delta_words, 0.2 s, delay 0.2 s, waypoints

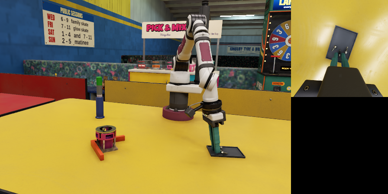R 255 324 711, 19 98 2, 16 -1 -99, 11. Camera 340, 0 20 98, 100 -2 0

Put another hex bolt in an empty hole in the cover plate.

R left 4 up 9 tipaway 0 close 4
